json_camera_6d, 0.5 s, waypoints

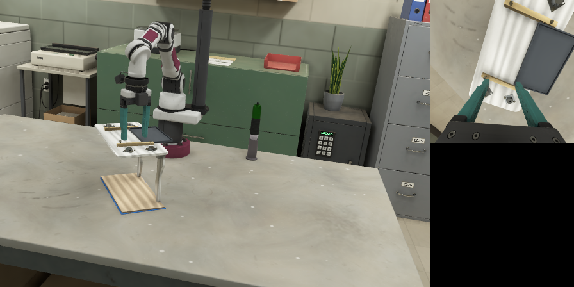R -241 -27 1407, -9 94 32, 75 -14 64, 60. Camera 669, 9 -94 -32
{"arm": {"position": [-0.241, -0.027, 1.407], "rotation": [-0.651, -0.297, 0.699, 0.754, -0.140, 0.642], "gripper": 0.060}}

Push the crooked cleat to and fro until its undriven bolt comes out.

{"arm": {"position": [-0.205, -0.055, 1.496], "rotation": [-0.478, -0.322, 0.817, 0.874, -0.080, 0.479], "gripper": 0.060}}
